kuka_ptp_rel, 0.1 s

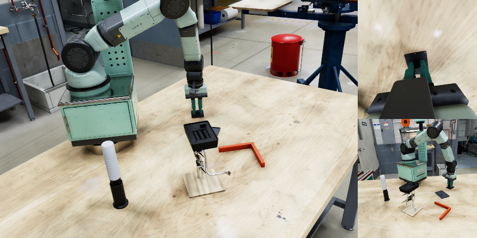R joints -88 61 27 111 -66 26 -12, -148 379 22, 0 0 -100, 5 100 0, 17. Camera 1174 269 727, -87 2 -49, 7 99 -9

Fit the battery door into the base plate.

PTP_REL {A1 0.73, A2 -0.95, A3 0.79, A4 0.40, A5 0.97, A6 0.70, A7 -0.51}
GRIP(9.5)
